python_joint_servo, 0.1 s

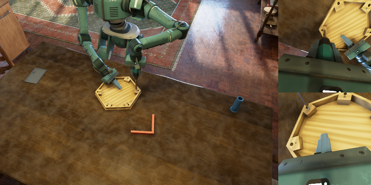R joints 27 -10 -50 71 41 -55 143, 424 218 23, 13 73 -67, 99 -17 0, 0. L joints 74 70 -75 111 -94 92 55, 409 335 188, -1 -1 -100, 25 -97 0, 34. Torso joints 400. Base. Camera 1259 703 1111, -59 -24 -77, -38 92 0
right.servo_j([0.480, -0.171, -0.866, 1.232, 0.723, -0.962, 2.493])
right.gripper.move(0.000)
left.servo_j([1.292, 1.226, -1.305, 1.939, -1.643, 1.609, 0.955])
left.gripper.move(0.034)
torso.move(0.400)
base.move(0.000, 0.000, 0.000)

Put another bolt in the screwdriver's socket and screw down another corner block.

right.servo_j([0.480, -0.172, -0.868, 1.221, 0.721, -0.964, 2.492])
left.servo_j([1.282, 1.227, -1.308, 1.939, -1.651, 1.598, 0.954])
left.gripper.move(0.000)
